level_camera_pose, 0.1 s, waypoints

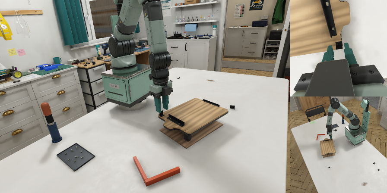R 47 389 721, 0 100 0, -81 0 -58, 32. Camera 517, -3 41 91, 100 8 0
R512597430500600500419500442032

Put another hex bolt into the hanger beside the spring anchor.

R512597430500600500419500441033
